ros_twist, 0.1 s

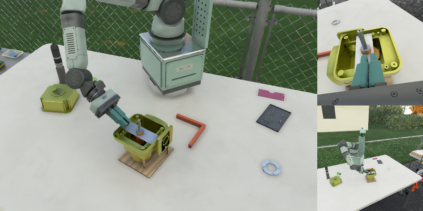R 332 323 155, -45 76 -47, 86 50 0, 6. Camera 514 995 810, -32 -69 -65, -91 42 0

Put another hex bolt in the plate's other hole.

twist: {linear: {x: 0.002, y: -0.007, z: -0.010}, angular: {x: 0.00, y: 0.00, z: 0.00}}
gripper: {position: 0.000}
